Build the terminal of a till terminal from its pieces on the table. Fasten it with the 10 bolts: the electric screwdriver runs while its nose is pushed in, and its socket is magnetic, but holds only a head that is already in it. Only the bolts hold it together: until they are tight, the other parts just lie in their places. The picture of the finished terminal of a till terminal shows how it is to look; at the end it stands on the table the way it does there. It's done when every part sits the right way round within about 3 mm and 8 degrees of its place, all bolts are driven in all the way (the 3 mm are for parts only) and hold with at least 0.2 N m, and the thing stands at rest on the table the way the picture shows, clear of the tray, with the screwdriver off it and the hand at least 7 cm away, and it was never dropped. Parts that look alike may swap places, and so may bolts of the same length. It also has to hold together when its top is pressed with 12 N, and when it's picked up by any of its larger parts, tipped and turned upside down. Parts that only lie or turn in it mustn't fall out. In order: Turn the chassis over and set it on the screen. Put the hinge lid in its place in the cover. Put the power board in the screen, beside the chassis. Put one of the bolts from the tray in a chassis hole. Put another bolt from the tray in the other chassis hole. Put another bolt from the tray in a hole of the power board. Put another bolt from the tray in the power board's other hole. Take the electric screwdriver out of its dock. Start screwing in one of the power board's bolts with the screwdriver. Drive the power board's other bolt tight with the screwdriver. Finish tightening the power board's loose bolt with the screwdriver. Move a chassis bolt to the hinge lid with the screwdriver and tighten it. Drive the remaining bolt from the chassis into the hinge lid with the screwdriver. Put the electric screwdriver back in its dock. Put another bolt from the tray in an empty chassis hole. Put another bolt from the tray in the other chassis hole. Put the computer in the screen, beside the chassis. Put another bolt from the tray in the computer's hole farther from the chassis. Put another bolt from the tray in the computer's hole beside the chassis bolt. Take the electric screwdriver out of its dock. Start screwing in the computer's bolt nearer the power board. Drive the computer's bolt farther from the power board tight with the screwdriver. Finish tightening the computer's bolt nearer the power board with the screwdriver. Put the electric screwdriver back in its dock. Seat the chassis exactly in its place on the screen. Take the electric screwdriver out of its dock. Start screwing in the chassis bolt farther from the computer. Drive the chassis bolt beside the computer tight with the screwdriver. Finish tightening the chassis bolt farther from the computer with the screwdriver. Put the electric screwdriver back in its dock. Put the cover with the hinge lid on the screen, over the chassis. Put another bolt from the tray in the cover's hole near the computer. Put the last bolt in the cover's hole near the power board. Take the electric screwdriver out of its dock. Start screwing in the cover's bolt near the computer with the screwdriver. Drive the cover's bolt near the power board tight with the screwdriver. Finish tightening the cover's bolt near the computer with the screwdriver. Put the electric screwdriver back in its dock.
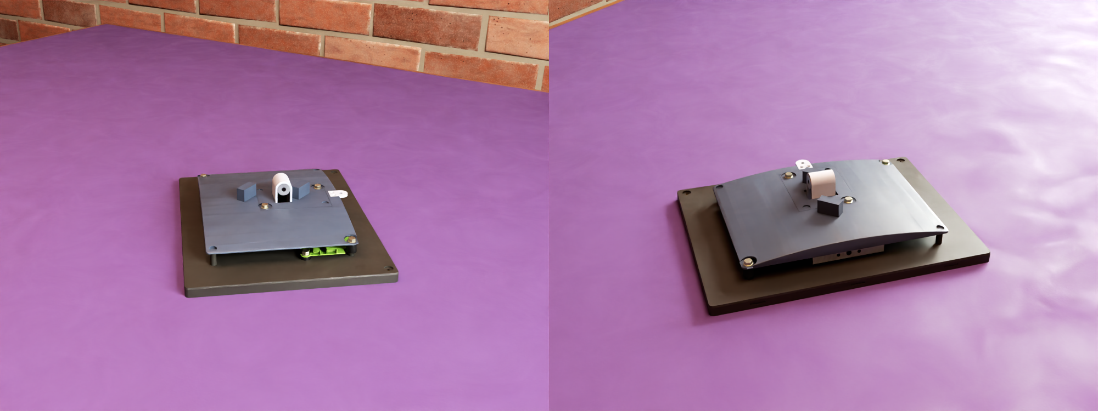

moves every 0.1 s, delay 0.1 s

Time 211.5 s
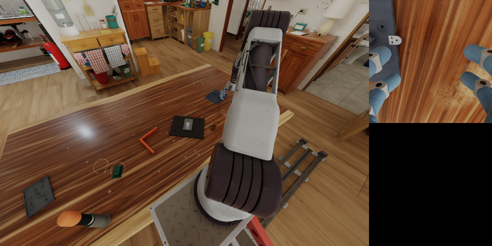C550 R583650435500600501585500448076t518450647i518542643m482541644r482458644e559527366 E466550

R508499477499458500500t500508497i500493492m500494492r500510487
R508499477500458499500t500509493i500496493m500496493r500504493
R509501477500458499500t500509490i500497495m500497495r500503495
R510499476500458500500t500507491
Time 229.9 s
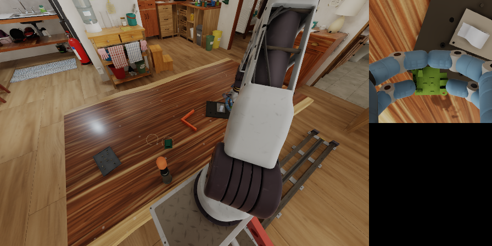C550 R575644404500600500470500595000t518491630i518504630m482525630r482475630e556505352 E466550

R481499502500469500500
R481500502500469500500
R481501503500469500500
R481501503500469500500
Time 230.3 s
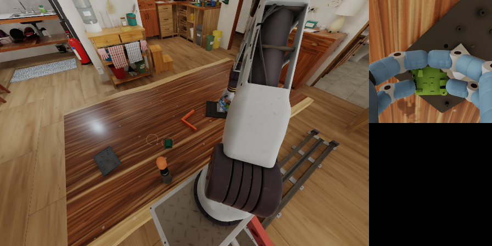C550 R567644405500600500431500572000t518491630i518504630m482525630r482475630e552504353 E466550

R482501503500469500500
R484502504500470500500
R484504505500473500500
R484506506500478501500
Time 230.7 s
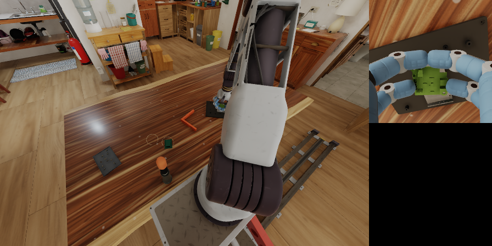C550 R559644407500600500407500536000t518491630i518504630m482525630r482475630e547504354 E466550

R483507506500484501500
R483510505500490500500
R486513504
R488515503500499500500
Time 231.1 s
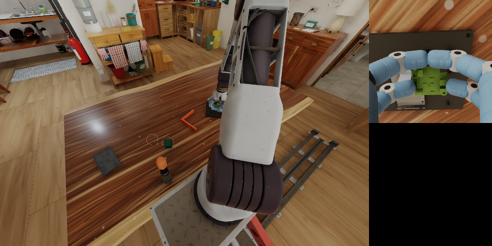C550 R552649409500600500401500516000t518491630i518504630m482525630r482475630e543507358 E466550

R493515503
R497514502
R500509500
hold
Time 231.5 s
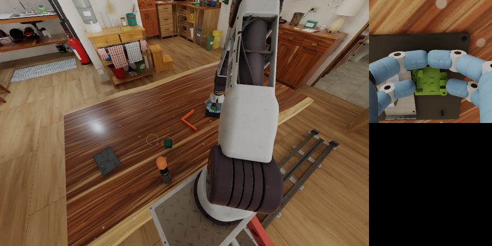C550 R550654410500600500401500516000t518491630i518504630m482525630r482475630e542511361 E466550

R500501500
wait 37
R501500499
hold
hold
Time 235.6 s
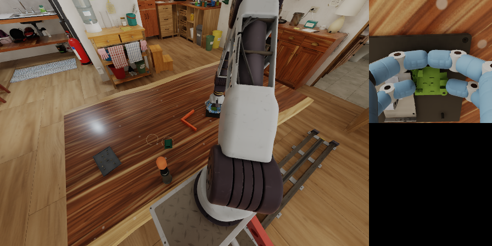C550 R550654410500600500401500516000t518491630i518504630m482525630r482475630e542511361 E466550

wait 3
R500501501
R500504501
R499507501
R499508501
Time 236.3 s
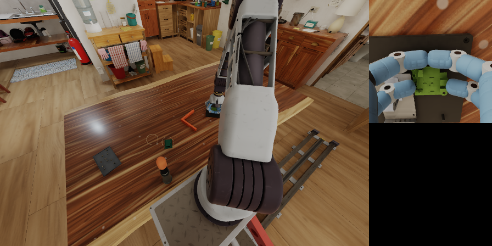C550 R550656410500600500401500516000t518491630i518504630m482525630r482475630e542513362 E466550

R500508500e498508501
R501507499
R500505499
hold
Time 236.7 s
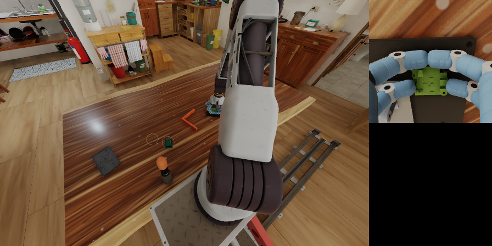C550 R551656409500600500401500516000t518491630i518504630m482525630r482475630e543512361 E466550

R500502500
hold
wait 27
R499499500
R499499499
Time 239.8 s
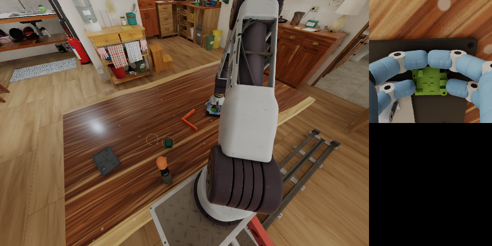C550 R551656409500600500401500516000t518491630i518504630m482525630r482475630e543512361 E466550

hold
hold
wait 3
R499500500
hold
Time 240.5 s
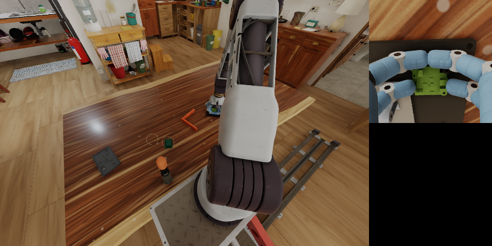C550 R551656408500600500401500516000t518491630i518504630m482525630r482475630e543512361 E466550

R499501500
hold
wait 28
R500501500
hold
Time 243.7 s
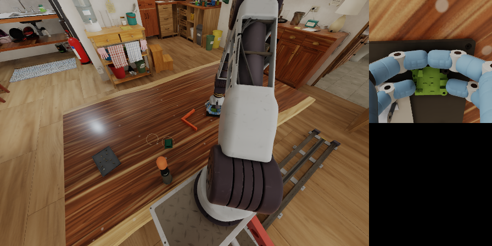C550 R550656408500600500401500516000t518491630i518504630m482525630r482475630e543512361 E466550

R500501500
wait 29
Rt500500499i500500499m500498500r500502500
Rt500491501i500510501m500501500r500499500
Rt500481501i500522501m500505500r500495500
Rt500479500i500526500m500507500r500493500
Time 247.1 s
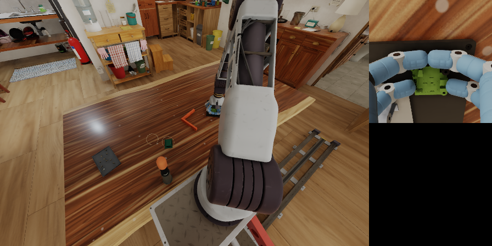C550 R550657408500600500401500516007t518486631i518509630m482525631r482474630e543513361 E466550

Ri500519500
hold
Rt500498500
Rt500499501
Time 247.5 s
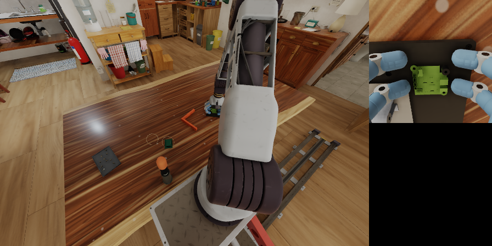C550 R550657408500600500401500516047t518468630i518531631m482532631r482468630e543513361 E466550

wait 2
Rt500500499
hold
R501499500
R501497500
R501494499
R500492499
